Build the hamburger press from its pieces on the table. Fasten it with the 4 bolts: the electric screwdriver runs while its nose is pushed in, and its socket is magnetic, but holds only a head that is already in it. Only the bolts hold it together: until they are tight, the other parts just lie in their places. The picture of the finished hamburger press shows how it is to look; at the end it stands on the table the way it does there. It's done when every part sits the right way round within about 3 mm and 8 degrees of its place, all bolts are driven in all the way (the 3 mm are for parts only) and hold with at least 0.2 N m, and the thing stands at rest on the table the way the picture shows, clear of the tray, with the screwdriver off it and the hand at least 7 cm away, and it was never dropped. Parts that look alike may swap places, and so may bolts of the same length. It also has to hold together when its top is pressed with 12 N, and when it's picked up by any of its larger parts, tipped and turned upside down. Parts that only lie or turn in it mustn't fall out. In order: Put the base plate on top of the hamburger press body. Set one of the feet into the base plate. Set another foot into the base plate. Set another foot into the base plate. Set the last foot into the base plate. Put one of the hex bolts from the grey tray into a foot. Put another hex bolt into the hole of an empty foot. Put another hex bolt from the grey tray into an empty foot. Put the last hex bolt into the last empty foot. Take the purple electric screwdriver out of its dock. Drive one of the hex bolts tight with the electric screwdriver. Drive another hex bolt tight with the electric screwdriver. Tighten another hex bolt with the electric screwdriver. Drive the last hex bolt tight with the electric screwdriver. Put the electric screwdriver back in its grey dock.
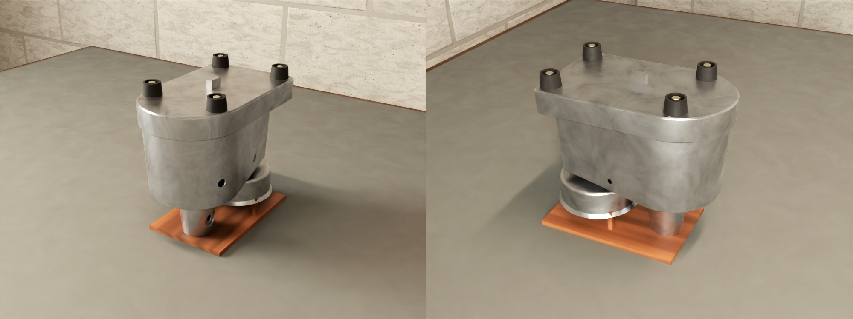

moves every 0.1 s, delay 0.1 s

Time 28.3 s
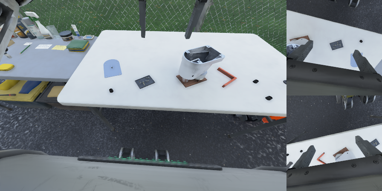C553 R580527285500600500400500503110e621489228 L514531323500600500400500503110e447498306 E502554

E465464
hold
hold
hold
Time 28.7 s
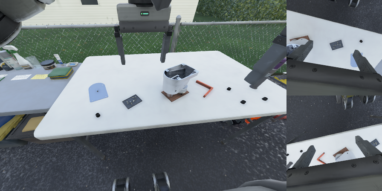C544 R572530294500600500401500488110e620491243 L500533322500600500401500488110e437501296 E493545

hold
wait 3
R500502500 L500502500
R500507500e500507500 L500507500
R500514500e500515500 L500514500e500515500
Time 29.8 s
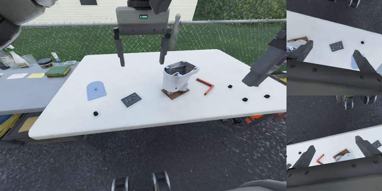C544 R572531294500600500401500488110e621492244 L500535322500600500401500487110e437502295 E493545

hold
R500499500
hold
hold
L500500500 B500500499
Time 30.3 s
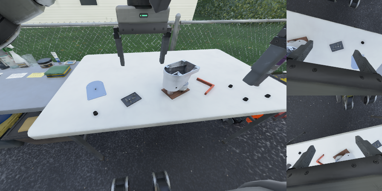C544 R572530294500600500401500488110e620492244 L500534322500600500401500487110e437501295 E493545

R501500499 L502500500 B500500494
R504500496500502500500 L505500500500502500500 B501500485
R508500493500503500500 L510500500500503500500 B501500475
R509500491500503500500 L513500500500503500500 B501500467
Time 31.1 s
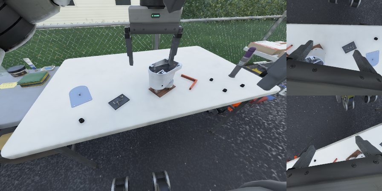C544 R577530289500600500400500495110e624499243 L507534322500600500400500495110e442501294 E493545

R507500492500503500500 L511500499501503500500 B502500433
R506500492499503499500e502507495 L509500499500503500500 B502500428
R505500493499502499500 L508500499 B502500424
R505500494500502500500e502505495 L507499499500502500500 B503499422
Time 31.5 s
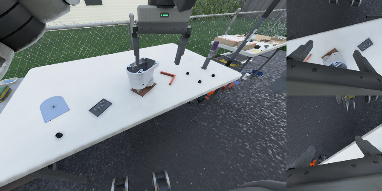C544 R580529286500600500400500499110e626504243 L512533322500600500400500499110e446501294 E493545

R504500496500502500500 L506499499 B503499420
R503500497 L504501500500501500500 B503500419
Re499499495 B502500419
L500500499 B502500420
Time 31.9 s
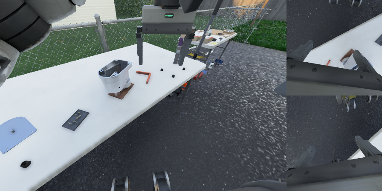C544 R581530284500600500400500501110e626506242 L514534321499600500400499501110e448501294 E493545

R499500500e498495496 L500499499 B503500422
R498500502 L498500500 B503500426
R497500503500499500500 L495501501500499500500 B502500430
R497500504 L494500501500498500500 B502500435
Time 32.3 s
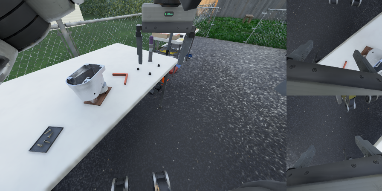C544 R581529285500600500400500501110e626504240 L513533321499600500400499501110e449501294 E493545

R496500505500498500500 L493500500500498500500 B502500441
R494500507500497500500 L492500501500497499500 B502500447
R494500507500497500500 L491500501500497499500 B502500454
R494500508500497500500 L489500501500497500500 B501500463
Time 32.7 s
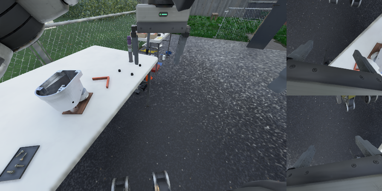C544 R579529287500600500400500498110e625501240 L510533322500600500400500497110e446501295 E493545

R492500509500497500500 L488500501500497500500e488497499 B501500471
R491500509500497500500 L487500501500496500500 B501500479
R491500510500496500500 L487500501500496500500 B500500488
R490500511500496500500 L486500500500496500500 B502500496
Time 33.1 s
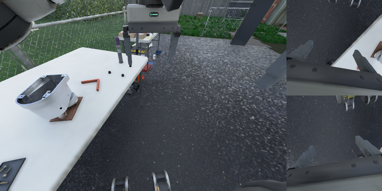C544 R575530291500600500400500493110e623496241 L505533322500600500400500492110e442501295 E493545

R491500509501496500500 L487500499500497500500 B511500500
R493500507 L490500501500498500500 B525500501
R497501506500499500500 L495501503 B539500500
R499501504e501501504 L498501502499499500500 B550500500
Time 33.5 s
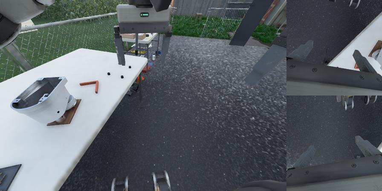C544 R572529294500600501401500488110e620491241 L500533322500600501401500488110e438501294 E493545

R499500501 B557500500
B560500500
B558500499
R501500500 L501500500 B552500499
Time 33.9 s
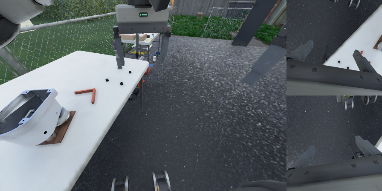C544 R571530294500600500401500488110e621491240 L500533322500600500401500487110e437501292 E493545

L500500499 B543500500
R500499499 B530500500
L500499499 B516500500
B504500502
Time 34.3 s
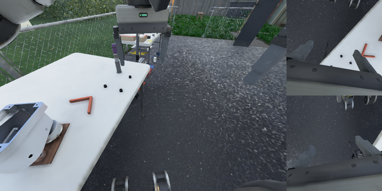C544 R572530294500600500401500488110e621491242 L500534322500600500401500487110e437501294 E493545

R499500500500499500500 L499499498 B500500508
R496500504500498500500 L494500499501498500500 B502500517
R492500508500497500500 L489501501500497500500 B505500526
R490500509500496500500 L486500501500496500500 B506500535
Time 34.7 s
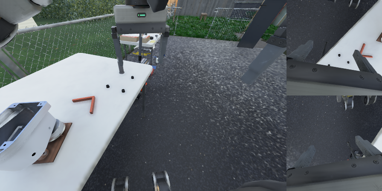C544 R570530296500600500401500486110e620490243 L498533322500600501401500486110e436501296 E493545

R490500508500496500500 L486500499500496500500 B507500543
R490500508500497500500 L487500499500496500500 B509500550
R490500509500497500500 L488500500500497500500 B510500557
R491500508500496501500 L488500499500497500500 B511501563
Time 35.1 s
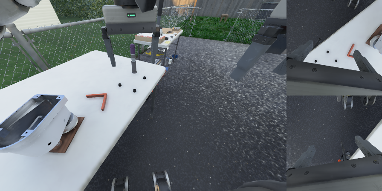C544 R566530299501600500402500481110e617485245 L493533322500600501402500480110e432502295 E493545

R491500506500497501500 L489500498500497500500 B512501568
R492500505501498500500 L491500499499497500500 B513501573
R494500505501498500500 L492500500499498500500 B513501576
R495500504500498500500 L493500499500498500500 B513501579
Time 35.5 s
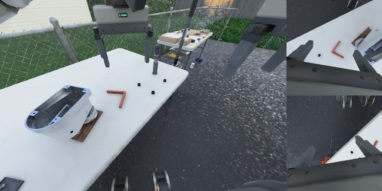C544 R563530302500600500403500476110e614482246 L488533321500600500403500476110e429502295 E493545

R495500503500498500500 L495500498 B513501581
R497500502 L497500499500499500500 B513501581
R498500501 L498500500 B513501581
B513501579
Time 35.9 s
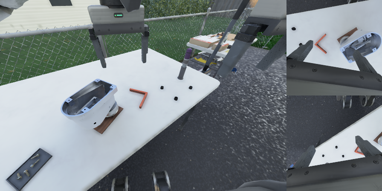C544 R561530303500600500403500474110e613481248 L486534321500600500403500474110e427503295 E493545

R501500499 L501500500 B513501577
R503500498 L503500500 B513501573
R504500498500501500500 L504500501500501500500 B512500569
R504500497500502500500 L505499501500502500500 B510500564
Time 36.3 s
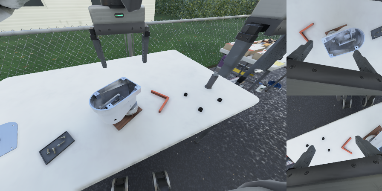C544 R562530303500600500403500474110e613481248 L487534321500600500403500474110e426503294 E493545

R505500495500502500500 L507500501500502500500 B509501558
R507500494500502500500 L508500500500503500500 B509501552
R508500494500503500500 L509500501500503500500 B508500544
R509500494500504500500 L512500501500503500500 B506500536
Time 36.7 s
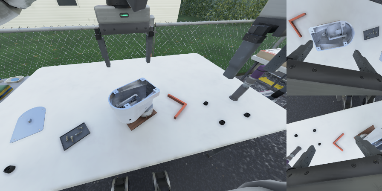C544 R564530301500600500403500477110e615483248 L490534321500600500402500478110e429503295 E493545

R510500492500504500500 L514499500501503501500 B504500527
R510500491500503500500 L512499501501504500500 B503500519
R510500491500503500500 L513500501500504500500 B502500510
R510500491500504500500 L514501501500504500500
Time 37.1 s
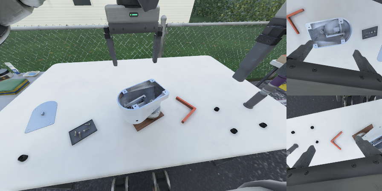C544 R568530298500600500402500483110e617487247 L495533322500600500401500483110e432502295 E493545

R509500492500504500500 L512500500500503500500
R506500494 L508500500500502500500
R503500497500501500500 L504500500
hold
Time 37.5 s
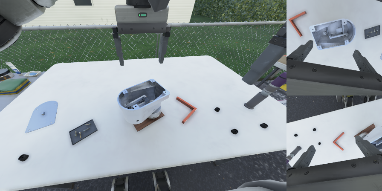C544 R571530295500600500401500487110e620491244 L500534322500600500401500487110e437502296 E493545

hold
hold
R500500500
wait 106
L500500502501501500500
L500501505502502499500
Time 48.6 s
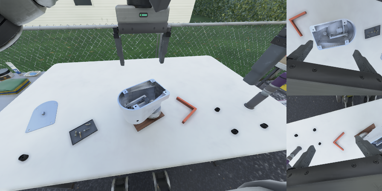C544 R572530294500600500401500487110e621492244 L500533322500600500401500487110e437502296 E493545

L500502509504503499500
L500502513507504499500
L499502517509505499500
L499502521511507499500
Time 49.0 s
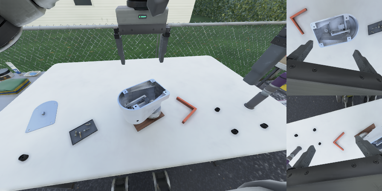C544 R572530294500600500401500487110e621492244 L500534326501600507400502491110e436502296 E493545

L498502525513509499500
L498501529516511499500
L497499533518513500500
L496495535520515502500
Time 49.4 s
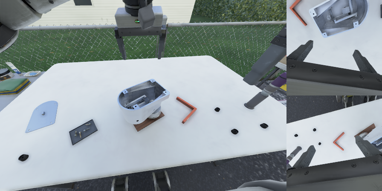C544 R572530294500600500401500487110e621492244 L499535336505597526400503505110e433504296 E493545

L496492537522517505500
L495489538525518507500
L495486539527519509500
L495481537528521512500
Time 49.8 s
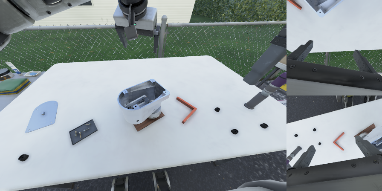C544 R572530294500600500401500487110e621492244 L497532353508584554405491529110e429505295 E493545

L496477535530523516500
L497472531532524520500e485506497
L499470526534524524500
L501468519535524527500e484506496
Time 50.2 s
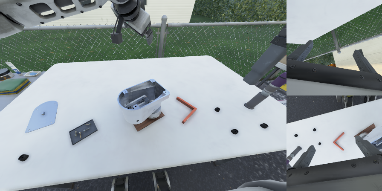C544 R572530294500600500401500487110e621492244 L495522368515556582426452547110e423506294 E493545

L504467512536523531500e483506496
L507468504537522534500e483507495
L510471497539522537500e483507494
L512474489541521540500e481507493
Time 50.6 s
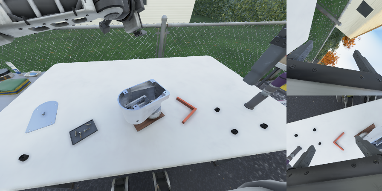C544 R572530294500600500401500487110e621492244 L497508373530517594475407525110e416508292 E493545

L511478482542519541500
L509483477543518541500e479507490
L503489477542517540500
L493494480538515537500
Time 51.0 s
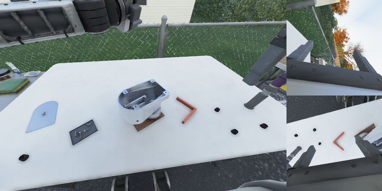C544 R572530294500600500401500487110e621492244 L502498366557488582534414463110e407511288 E493545

L482498485532512533500
L472502492526510528500
L462505497520508525500
L453508501514506524500
